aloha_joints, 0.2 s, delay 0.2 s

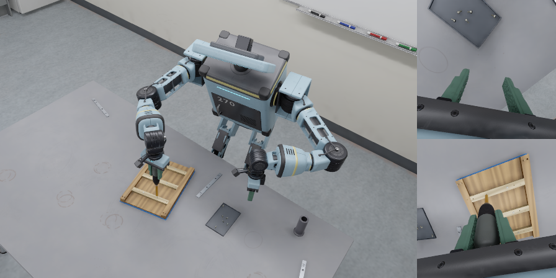R joints 110 14 -73 61 -103 100 44, 628 -115 951, 0 0 -100, 1 -100 0, 31. L joints 105 56 -83 116 -97 90 -10, 452 258 891, 0 -1 -100, -94 -34 0, 59. Torso joints 408. Base. Camera 1486 517 2212, -65 -30 -70, -48 87 7
[1.834, 0.972, -1.451, 2.026, -1.690, 1.576, -0.171, 0.54, 1.926, 0.251, -1.282, 1.065, -1.795, 1.746, 0.773, 0.28, 0.408, 0.000, 0.000, 0.000]

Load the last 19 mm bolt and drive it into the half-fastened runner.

[1.834, 0.972, -1.451, 2.027, -1.690, 1.576, -0.171, 0.54, 1.921, 0.252, -1.283, 1.069, -1.797, 1.741, 0.776, 0.00, 0.408, 0.000, 0.000, 0.000]
